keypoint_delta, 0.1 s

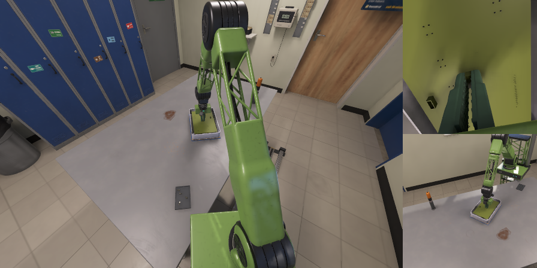R 12 699 816, 1 100 0, -99 1 -12, 7. Base. Head -4 46. Camera 745, 0 72 69, 100 0 0

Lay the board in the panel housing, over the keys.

R500512500493500499506499501 B500500500
